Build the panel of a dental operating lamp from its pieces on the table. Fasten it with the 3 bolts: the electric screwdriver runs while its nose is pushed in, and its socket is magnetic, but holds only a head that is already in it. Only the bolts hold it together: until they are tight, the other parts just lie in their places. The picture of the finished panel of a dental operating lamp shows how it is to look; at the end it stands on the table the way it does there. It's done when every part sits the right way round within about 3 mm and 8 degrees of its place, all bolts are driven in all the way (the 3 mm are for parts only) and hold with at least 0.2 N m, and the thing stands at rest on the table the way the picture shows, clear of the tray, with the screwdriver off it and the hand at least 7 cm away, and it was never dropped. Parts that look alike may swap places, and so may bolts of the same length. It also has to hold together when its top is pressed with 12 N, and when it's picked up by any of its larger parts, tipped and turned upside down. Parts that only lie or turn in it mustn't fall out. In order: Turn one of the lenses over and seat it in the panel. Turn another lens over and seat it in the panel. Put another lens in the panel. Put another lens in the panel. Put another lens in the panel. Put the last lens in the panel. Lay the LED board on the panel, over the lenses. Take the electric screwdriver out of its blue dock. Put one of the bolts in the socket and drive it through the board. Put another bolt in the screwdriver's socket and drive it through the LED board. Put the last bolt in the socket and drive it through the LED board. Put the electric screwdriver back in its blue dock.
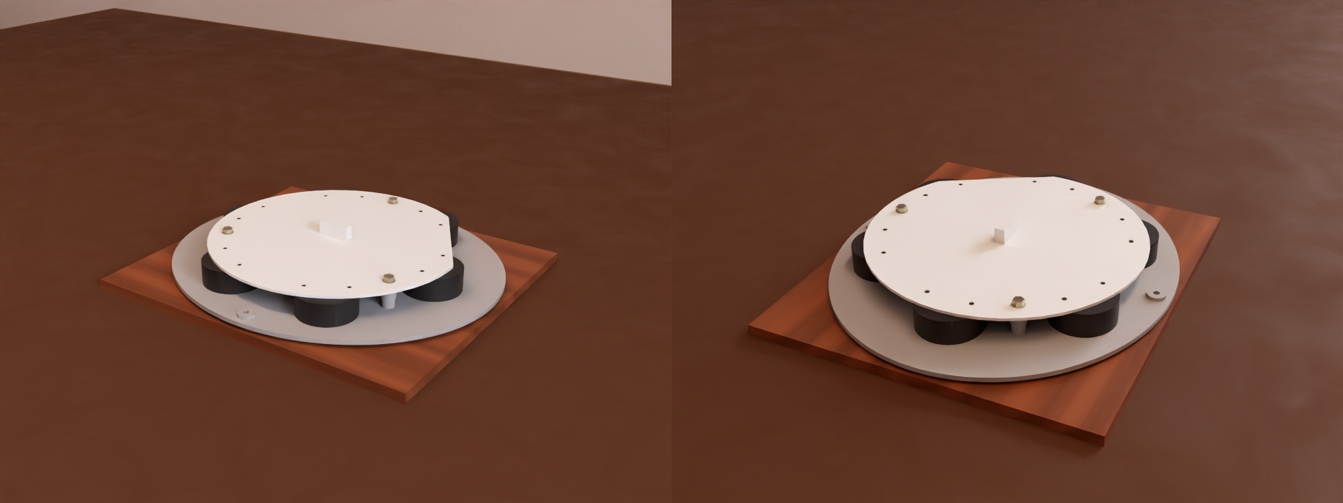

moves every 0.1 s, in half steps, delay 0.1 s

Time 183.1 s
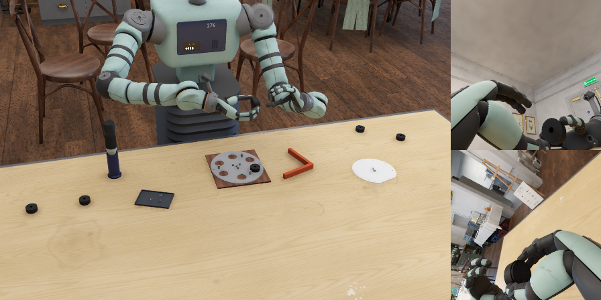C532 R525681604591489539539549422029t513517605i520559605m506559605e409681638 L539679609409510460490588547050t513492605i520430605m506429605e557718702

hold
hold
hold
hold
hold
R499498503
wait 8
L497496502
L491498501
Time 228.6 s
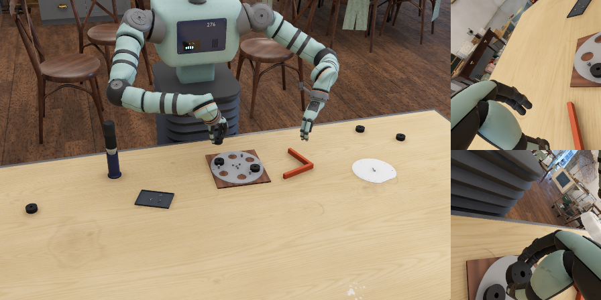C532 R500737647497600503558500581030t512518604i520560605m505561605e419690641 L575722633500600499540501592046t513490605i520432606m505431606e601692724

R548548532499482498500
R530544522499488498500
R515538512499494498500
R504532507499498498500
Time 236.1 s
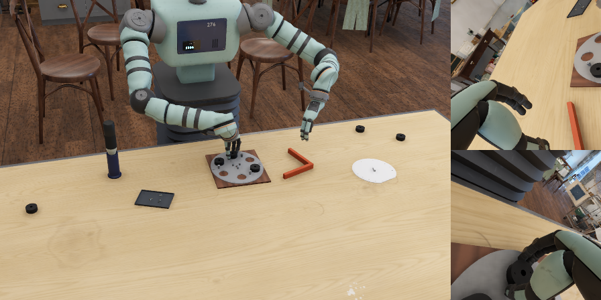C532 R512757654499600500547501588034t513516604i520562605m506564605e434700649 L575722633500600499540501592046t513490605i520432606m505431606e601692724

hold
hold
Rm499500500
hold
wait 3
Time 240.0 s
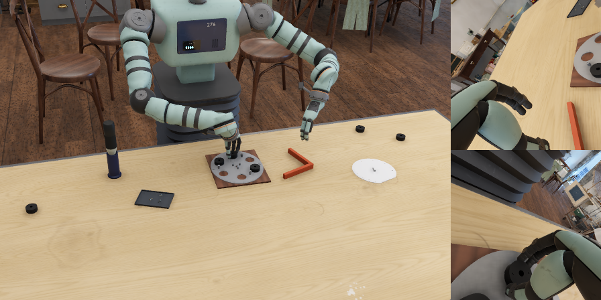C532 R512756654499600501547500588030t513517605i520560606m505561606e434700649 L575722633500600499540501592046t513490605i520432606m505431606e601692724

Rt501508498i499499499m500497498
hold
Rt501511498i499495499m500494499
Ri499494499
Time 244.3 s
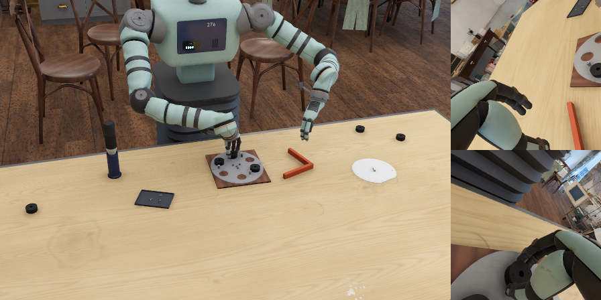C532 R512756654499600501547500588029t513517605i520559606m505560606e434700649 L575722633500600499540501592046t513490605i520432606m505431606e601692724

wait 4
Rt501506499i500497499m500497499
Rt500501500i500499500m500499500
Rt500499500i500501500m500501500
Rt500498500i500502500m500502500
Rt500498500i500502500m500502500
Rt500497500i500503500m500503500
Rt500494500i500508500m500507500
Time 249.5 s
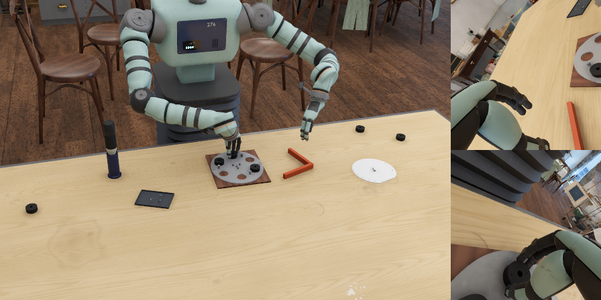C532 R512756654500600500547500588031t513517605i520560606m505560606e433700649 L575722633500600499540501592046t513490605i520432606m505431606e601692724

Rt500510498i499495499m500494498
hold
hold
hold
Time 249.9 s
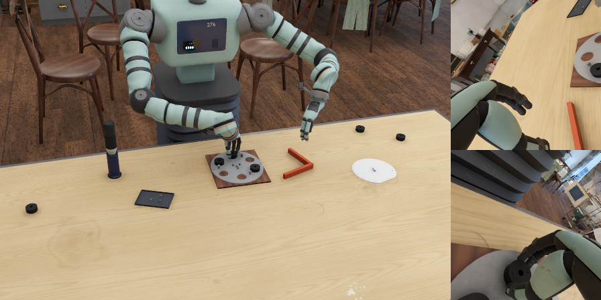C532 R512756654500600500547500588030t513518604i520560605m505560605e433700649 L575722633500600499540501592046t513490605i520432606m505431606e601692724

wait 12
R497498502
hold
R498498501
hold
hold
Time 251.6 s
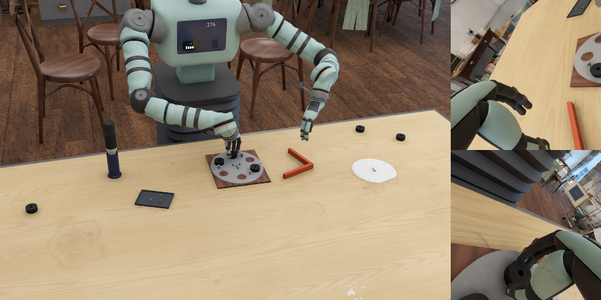C532 R512756654500600500547500588030t512518604i520560605m505560605e433700649 L575722633500600499540501592046t513490605i520432606m505431606e601692724

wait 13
Ri500495499
hold
hold
hold
hold
hold
hold
hold
Rt501509498
hold
hold
hold
Rt501509499
Rt501506500i499497500m500496499
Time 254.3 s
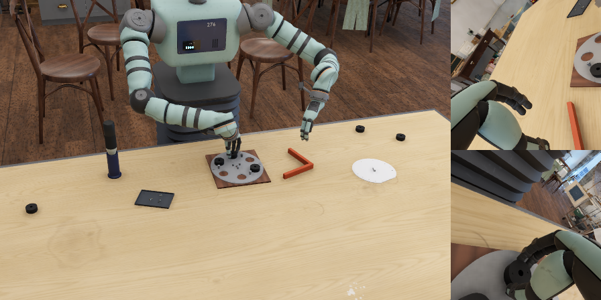C532 R512756654500600500547500588030t513517604i521560605m506560605e434700649 L575722633500600499540501592046t513490605i520432606m505431606e601692724

Rt500501500i500499500m500499500
Rt500499500i500501500m500501500
Ri500502500m500502500
Rt500498500i500502500m500502500
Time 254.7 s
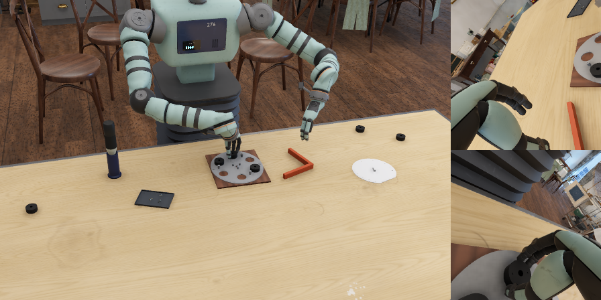C532 R512756654500600500547500588032t513516605i521561605m506561606e434700649 L575722633500600499540501592046t513490605i520432606m505431606e601692724

Rt500498500i500503500m500503500
Rt500494500i500507500m500507500
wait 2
Ri499502500
hold
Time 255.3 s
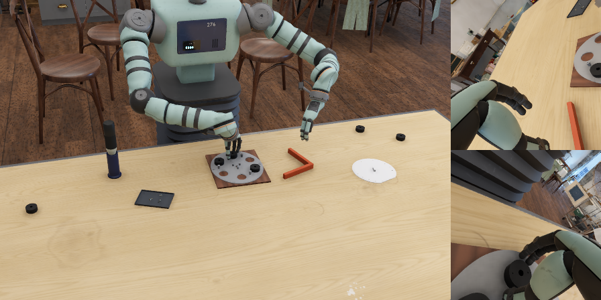C532 R512756654500600500547500588046t512510605i521568605m506569606e433700649 L575722633500600499540501592046t513490605i520432606m505431606e601692724

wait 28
R498498501498498501500
hold
hold
Rt500502500i500498500m500498500
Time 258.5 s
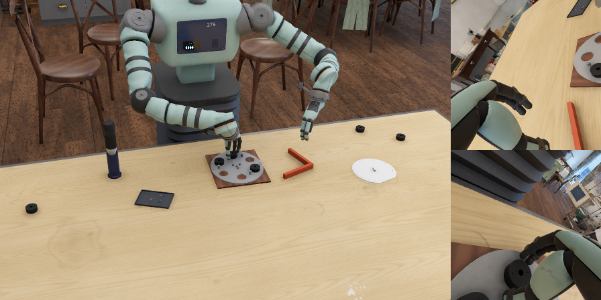C532 R512756654499600500546501589046t512510605i520569606m506569606e434700649 L575722633500600499540501592046t513490605i520432606m505431606e601692724

Rt500508500i500493500m500492500
Rt500512500i500488500m500487500
Rt500512500i500488500m500487500
Rt500511500i500488500m500488500
Rt501503499i500499499m500498498
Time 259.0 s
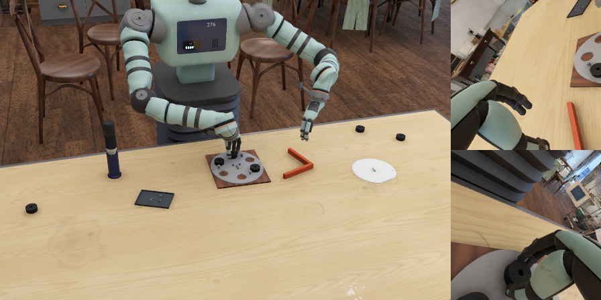C532 R512756654499600500546501589030t512517605i520560606m506561607e434700649 L575722633500600499540501592046t513490605i520432606m505431606e601692724

Rt501508498i499498498m499497497
Rt501509497
Rt501512498i499494499m500493498
hold
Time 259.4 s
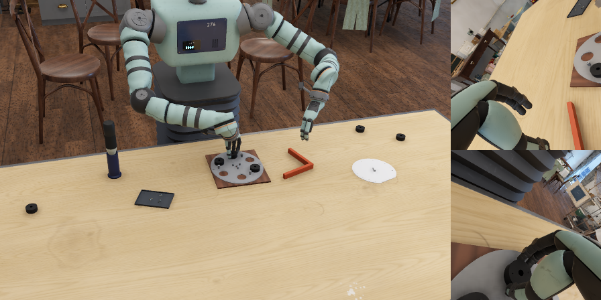C532 R512756654499600500546501589030t513517605i520560605m505560605e434700649 L575722633500600499540501592046t513490605i520432606m505431606e601692724

Rt501510498
hold
hold
hold
hold
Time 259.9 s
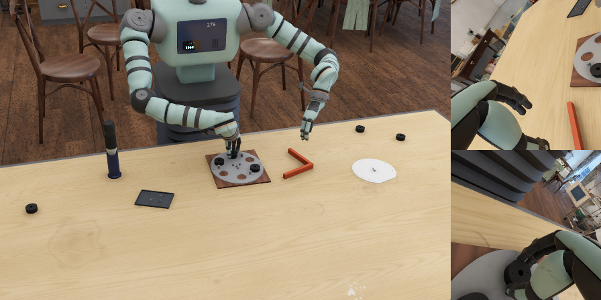C532 R512756654499600500546501589030t513517605i520560606m506560606e434700649 L575722633500600499540501592046t513490605i520432606m505431606e601692724

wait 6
R497496499
hold
R496498500
hold
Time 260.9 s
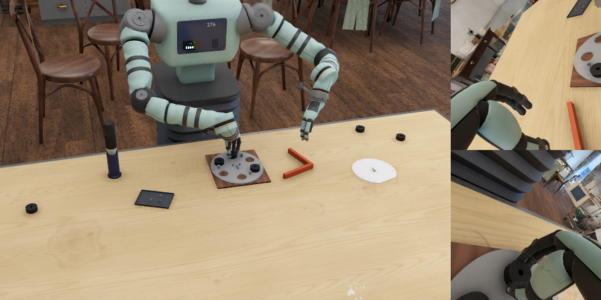C532 R512756654499600500546501589027t513519604i520559606m506559606e434700648 L575722633500600499540501592046t513490605i520432606m505431606e601692724

Ri499495499
R497500502
hold
hold
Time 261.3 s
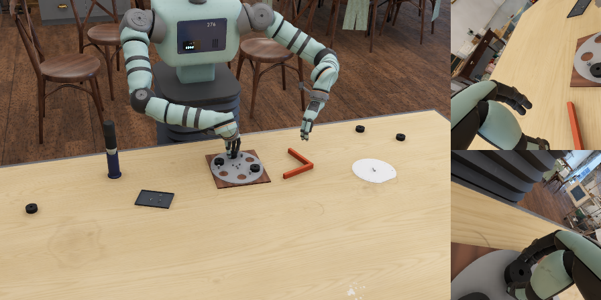C532 R512756654499600500546501589027t513519604i520559606m506559606e434700649 L575722633500600499540501592046t513490605i520432606m505431606e601692724

hold
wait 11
Rt500508499
hold
hold
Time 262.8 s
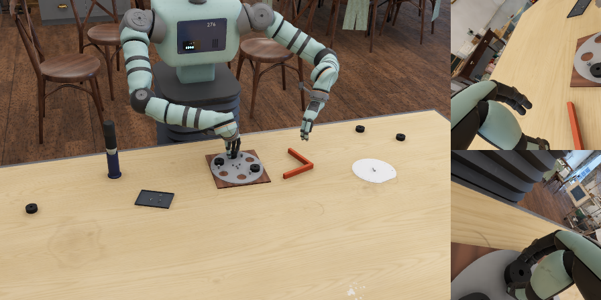C532 R512756654499600500546501589027t512519604i520559606m506559606e434700649 L575722633500600499540501592046t513490605i520432606m505431606e601692724

hold
Rt501509498
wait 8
R498496501
R497494502
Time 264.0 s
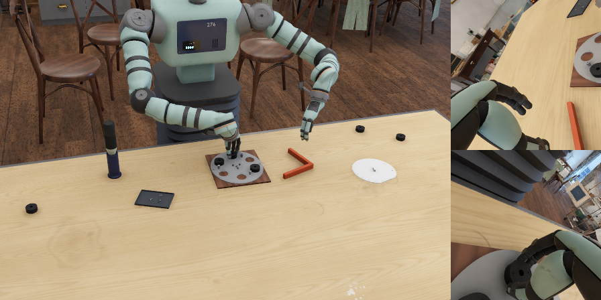C532 R512756654499600500546501589027t512519604i520559606m506559606e434700649 L575722633500600499540501592046t513490605i520432606m505431606e601692724

hold
hold
R497498502
hold
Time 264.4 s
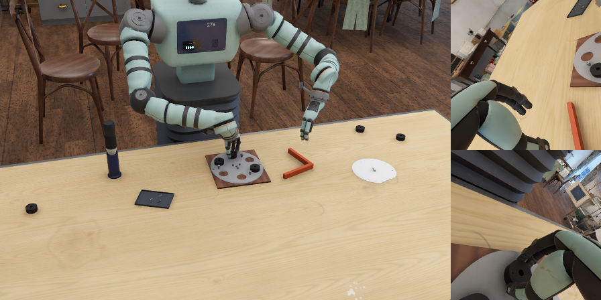C532 R512756654499600500546501589027t512519604i520558606m506559606e433700648 L575722633500600499540501592046t513490605i520432606m505431606e601692724

R498498501
hold
R498498501
hold
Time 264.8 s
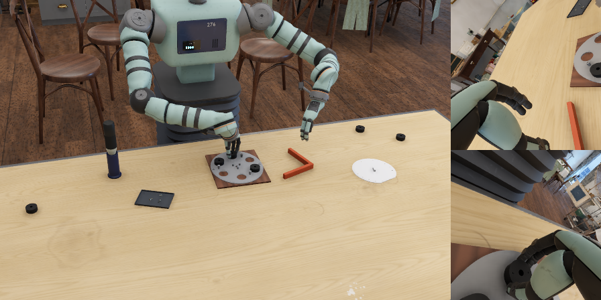C532 R512756654499600500546501589027t512519604i520558606m506559606e434700649 L575722633500600499540501592046t513490605i520432606m505431606e601692724

hold
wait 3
Rt502509499
hold
hold
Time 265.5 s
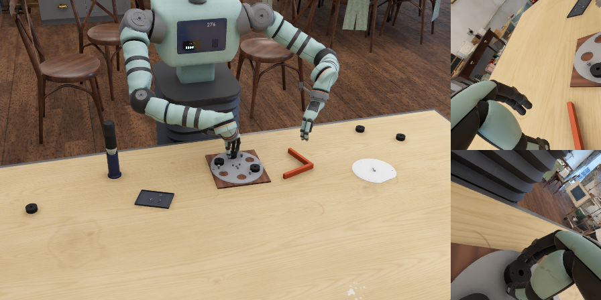C532 R512756654499600500546501589027t513519605i520558606m506559606e434700649 L575722633500600499540501592046t513490605i520432606m505431606e601692724

Rt501509498
hold
hold
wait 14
R497496502t500509499
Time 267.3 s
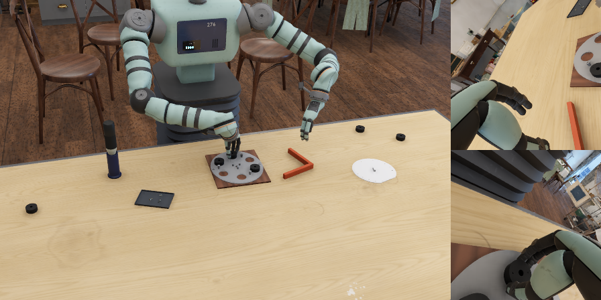C532 R512756654499600500546501589027t513519605i520558606m506559606e434700649 L575722633500600499540501592046t513490605i520432606m505431606e601692724

R495496503
hold
R497498502t501509498i500495499
hold
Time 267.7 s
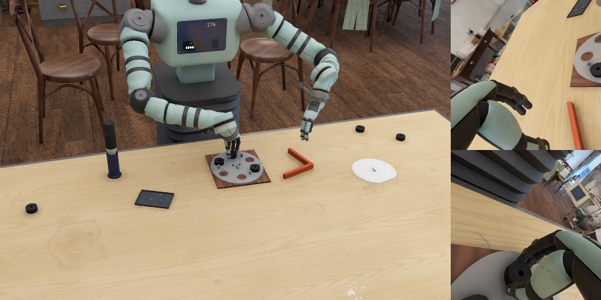C532 R512756654499600500546501589027t512519605i520558606m506559606e433700648 L575722633500600499540501592046t513490605i520432606m505431606e601692724

R497500502
hold
hold
Rt502509498
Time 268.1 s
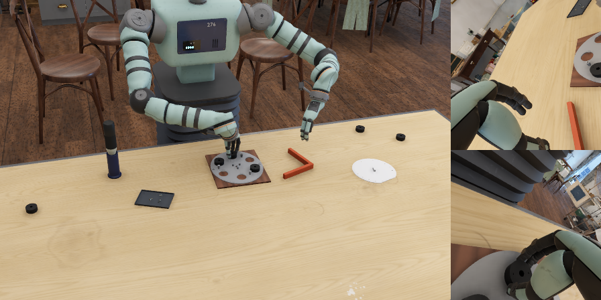C532 R512756654499600500546501589027t512519605i520558605m506559606e433700649 L575722633500600499540501592046t513490605i520432606m505431606e601692724

Rm499495499
hold
hold
hold
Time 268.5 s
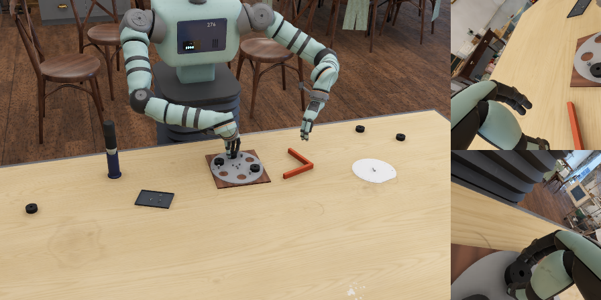C532 R512756654499600500546501589027t512519604i520558605m505559606e433700649 L575722633500600499540501592046t513490605i520432606m505431606e601692724

hold
Rt503509499
hold
hold
Ri499496499
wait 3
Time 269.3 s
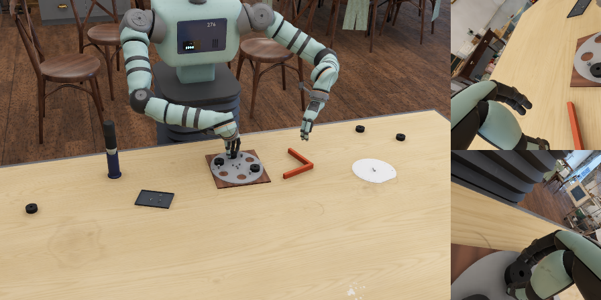C532 R512756654499600500546501589027t512519605i520558605m505558606e433700649 L575722633500600499540501592046t513490605i520432606m505431606e601692724

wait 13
R496496500
hold
R497496502
Rt501508498i499495499m501494498
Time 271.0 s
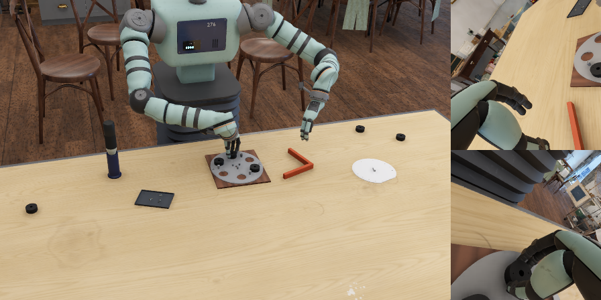C532 R511756654499600500546501589025t513520605i520557605m505558606e433700648 L575722633500600499540501592046t513490605i520432606m505431606e601692724

R497498502
R497500502
hold
Rt501508498
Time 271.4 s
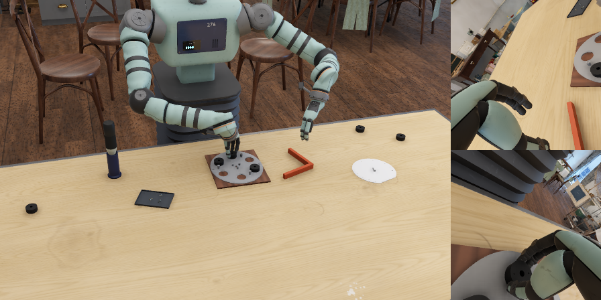C532 R511756654499600500546501589024t513521604i520556605m506558606e433700649 L575722633500600499540501592046t513490605i520432606m505431606e601692724

hold
hold
Rm500493498
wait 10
Rt500508499
hold
hold
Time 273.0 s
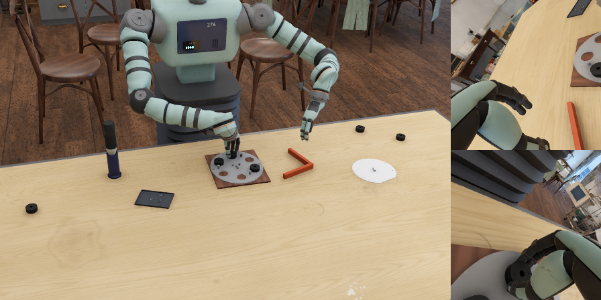C532 R511756654499600500546501589024t513521604i520556605m506558606e433700649 L575722633500600499540501592046t513490605i520432606m505431606e601692724

Ri500497499
Rt501508498
hold
hold
hold
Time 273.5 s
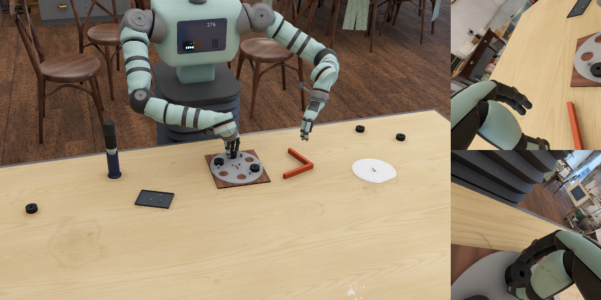C532 R511756654499600500546501589023t512520604i520555605m506558606e433700649 L575722633500600499540501592046t513490605i520432606m505431606e601692724

hold
Rt502508499
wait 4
Rt501506499i500498500m500495499
Rt500501500i500499500m500499500
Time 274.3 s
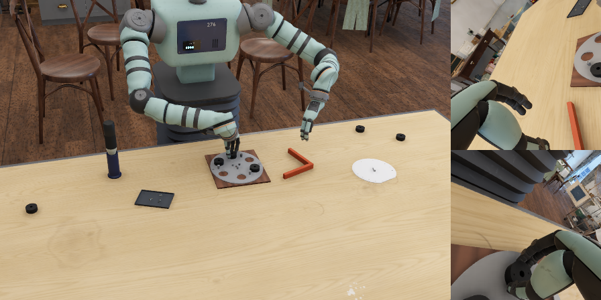C532 R511756654499600500546501589024t512520605i520555605m506558606e433700649 L575722633500600499540501592046t513490605i520432606m505431606e601692724

Rt500499500i500501500m500501500
Rt500498500i500502500m500502500
Rt500498500i500502500m500503500
Rt500497500i500503500m500503500
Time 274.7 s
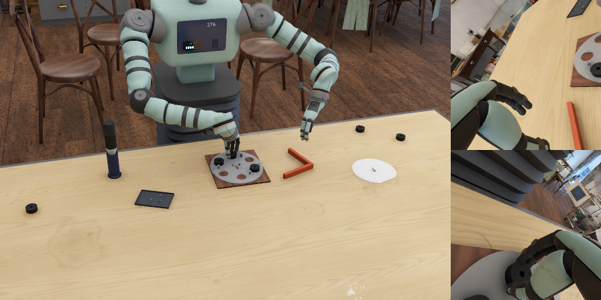C532 R511757654499600500546501589026t512519605i520557605m506559606e433700649 L575722633500600499540501592046t513490605i520432606m505431606e601692724

Rt500494500i500507500m500507499
Rt501492500i500510500m500508499
hold
hold
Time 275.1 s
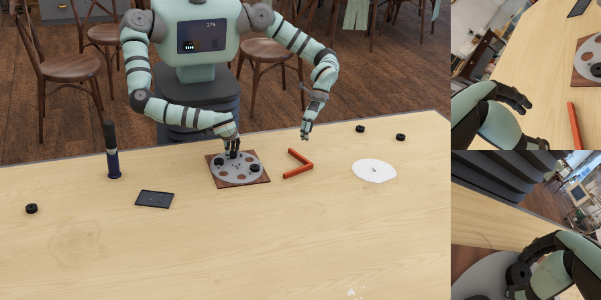C532 R511757654499600500546501589038t512514605i520563605m506566606e433700649 L575722633500600499540501592046t513490605i520432606m505431606e601692724

Ri500502500
Rm499500500
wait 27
R500496500502502499500
hold
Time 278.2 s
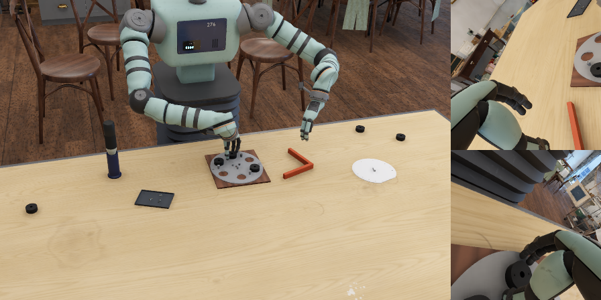C532 R511756654499600500546501589046t513510605i520568605m505569605e433700649 L575722633500600499540501592046t513490605i520432606m505431606e601692724

R499498498
Rt500502500i500498500m500498500
Rt500508500i500492500m500492500
Rt500512500i500488500m500488500
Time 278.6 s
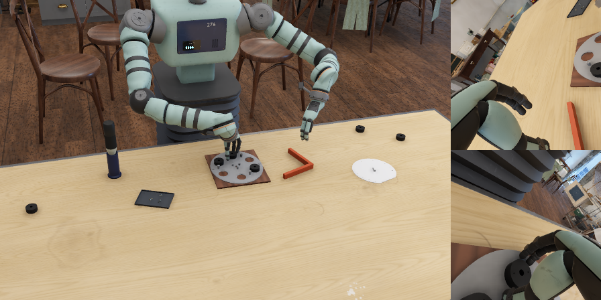C532 R512757654500600501547500588044t513511605i520567605m505568605e433700649 L575722633500600499540501592046t513490605i520432606m505431606e601692724

Rt500512500i500488500m500488500
Rt500512500i500489500m500488500
Rt500503499i499499500m500499499
Rt500508498i498498499m500498498
Rt501509497m500498497
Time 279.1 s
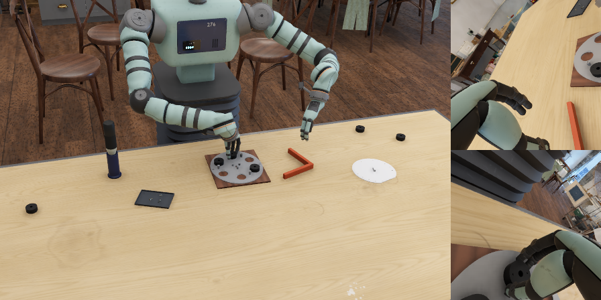C532 R512756654500600500547500588030t513517606i521559606m505559607e433700649 L575722633500600499540501592046t513490605i520432606m505431606e601692724

Rm500496498
Rt501507498
Ri500495499
hold
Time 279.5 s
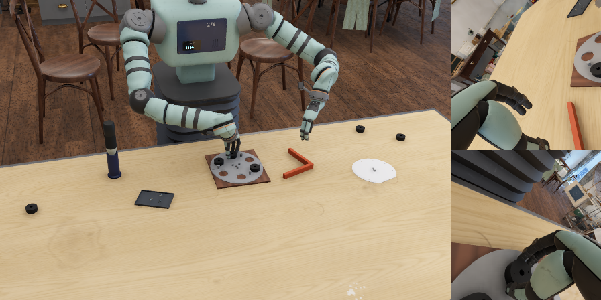C532 R512757654500600501547500588030t513518604i520561606m505561605e433700649 L575722633500600499540501592046t513490605i520432606m505431606e601692724

Rt500507499
Ri499496499
hold
hold
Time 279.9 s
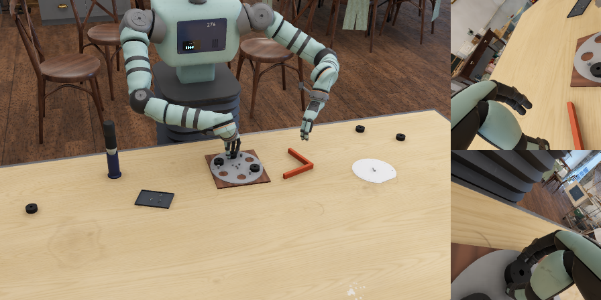C532 R512757654500600500547500588030t513518604i520560606m505561605e433700649 L575722633500600499540501592046t513490605i520432606m505431606e601692724

hold
hold
R498496501500502500500
hold
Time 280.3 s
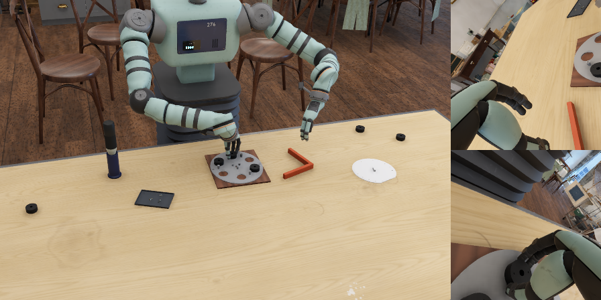C532 R512757654500600500547500588030t513518604i520560605m505561605e433700649 L575722633500600499540501592046t513490605i520432606m505431606e601692724

R498498501500502500500
R497498502500504500500
R497496502500504500500
R498498501i500496499
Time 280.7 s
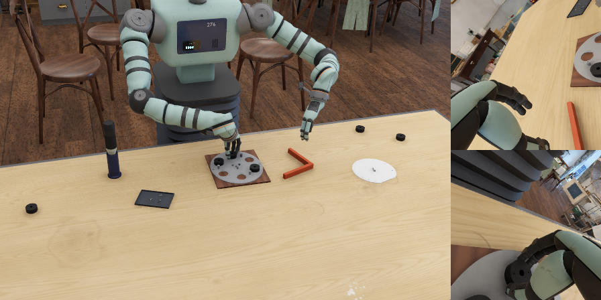C532 R512757654499600501549500587030t513518604i520560605m505561605e433701649 L575722633500600499540501592046t513490605i520432606m505431606e601692724

R498498501499502498500
hold
hold
R498498501
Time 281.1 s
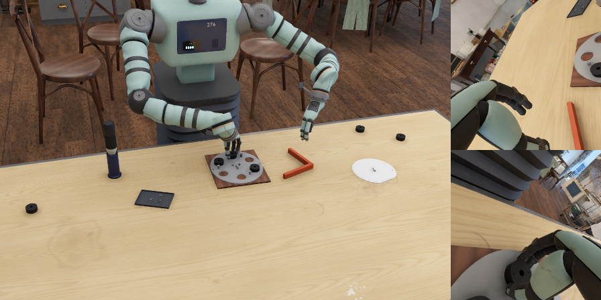C532 R512757654500600500550500587030t513517604i520560605m505561605e432701649 L575722633500600499540501592046t513490605i520432606m505431606e601692724

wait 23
Rt501507499
hold
Rt501505499i499497499m500497499
Rt500502500i500499500m500499500
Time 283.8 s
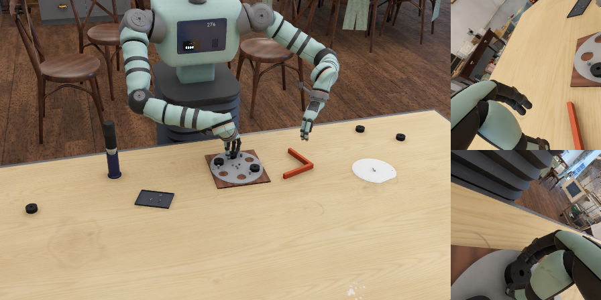C532 R512757654500600500550500587030t513517604i520560605m505561605e432701649 L575722633500600499540501592046t513490605i520432606m505431606e601692724

Rt500499500i500501500m500501500
Rt500499500i500501500m500502500
Rt500498500i500502500m500502500
Rt500498500i500503500m500503500
Rt500495500i500506500m500506500
Rt500495500i500506500
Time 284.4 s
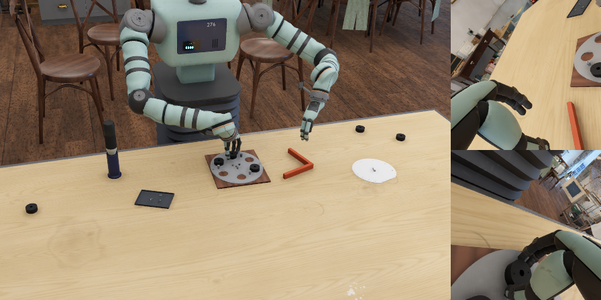C532 R512757654500600500550500587036t513515605i520563605m505564605e432701649 L575722633500600499540501592046t513490605i520432606m505431606e601692724

hold
hold
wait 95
R497496502
R498488501 L504500510500502500500
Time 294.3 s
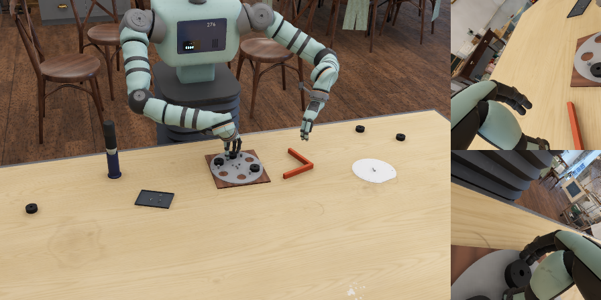C532 R512757654500600500550500587045t513510605i520568605m505568605e432701649 L575722633500600499540501592046t513490605i520432606m505431606e601692724

R498478501 L514502519500504500500i500499500
R494464499500502500500 L532506537500506500500
R490450495500504500500 L547514553500510500500t500501500i500498500m500499500
R478436488500510500500 L556518564500514500500
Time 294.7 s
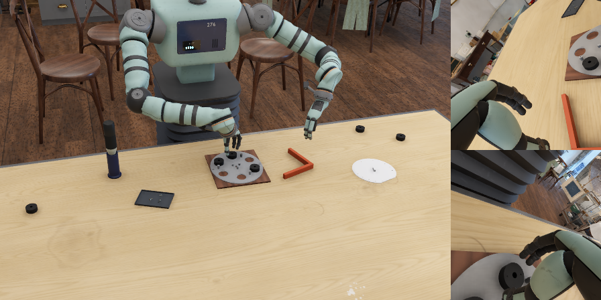C532 R511751653500600500551500586045t513510605i520568605m505568605e431699647 L580724639500600499544501590047t513490605i520431606m505431606e602691729

R465428474501516502500 L562520570500514500500t500501500m500498500e507498564
R455428462503520501500 L563520572500514500500t500501500
R451428455502524499500 L561522573502514499500
R447430453500526500500 L562522574502514499500
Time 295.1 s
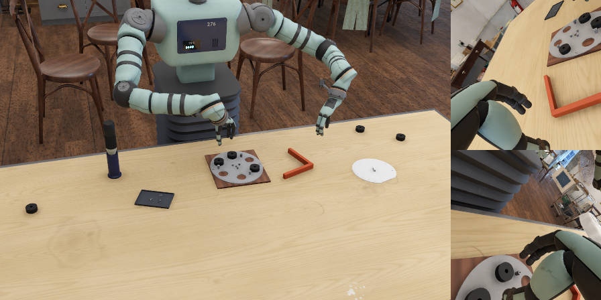C532 R504736646500600500562500578045t513510605i520568605m505568605e421691642 L594729654499600498553502585049t513491605i520430606m505429606e604690744

R444432455501526502500 L563520576502516499500
R441442454501528502500 L565520575502516499500
R438454449500528500500 L564520573500514500500
R431472442500526500500 L562522574502514499500e493504528
